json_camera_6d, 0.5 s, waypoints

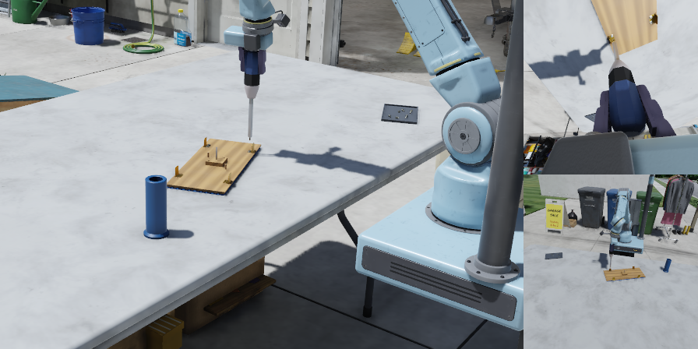R -5 -241 1870, 3 86 52, -91 -19 38, 33. Base. Camera 680, 4 -93 -37
{"arm": {"position": [-0.005, -0.241, 1.870], "rotation": [-0.420, 0.480, -0.770, -0.907, -0.190, 0.376], "gripper": 0.033}, "base": [0.000, 0.000, 0.000]}

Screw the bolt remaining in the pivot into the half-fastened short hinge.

{"arm": {"position": [-0.004, -0.237, 1.872], "rotation": [-0.415, 0.481, -0.772, -0.909, -0.187, 0.372], "gripper": 0.000}, "base": [0.000, 0.000, 0.000]}
